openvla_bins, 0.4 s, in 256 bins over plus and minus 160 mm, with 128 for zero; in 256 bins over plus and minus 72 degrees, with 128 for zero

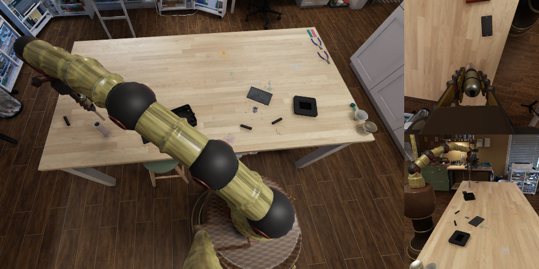R -504 -136 795, 1 41 91, 34 86 -39, 32. Base. Camera 965, 0 -42 -91

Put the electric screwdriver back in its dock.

128 128 128 128 128 128 0 127 170 128
